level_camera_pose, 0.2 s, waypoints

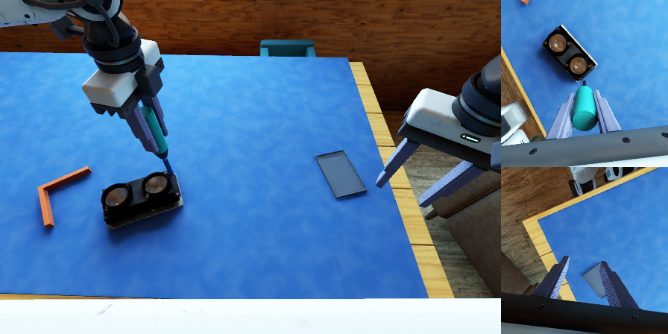R 260 359 199, 0 100 -1, -85 0 53, 60. L -188 366 317, -3 100 0, 24 1 97, 33. Base. Head 0 56. Camera 605, 0 83 56, 100 0 0
R565590300500600499415500553060 L453592329497600500524501597033 B500500500 E500500

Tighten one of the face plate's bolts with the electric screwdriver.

R565590300500600500415500552060 L452597327500600500527500596000
